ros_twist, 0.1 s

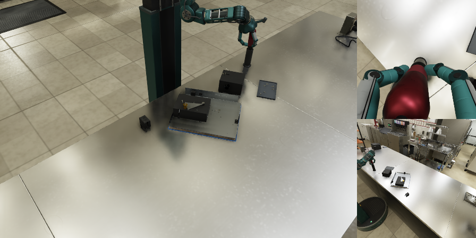R 357 254 145, 15 28 -95, 31 -92 -22, 28, tips 0 -23 153, 21 12 152, -17 10 148. Base. Camera 1154 -1002 932, -54 48 -69, 67 74 0

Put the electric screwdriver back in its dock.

twist: {linear: {x: -0.003, y: -0.001, z: -0.009}, angular: {x: 0.00, y: 0.00, z: 0.00}}
gripper: {position: 0.013}
thumb: {thumb_x: 0.000, thumb_y: 0.000, thumb_z: 0.000}
index: {index_x: 0.000, index_y: 0.000, index_z: 0.000}
middle: {middle_x: 0.000, middle_y: 0.000, middle_z: 0.000}
cmd_vel: {linear: {x: 0.000, y: 0.000}, angular: {z: 0.00}}
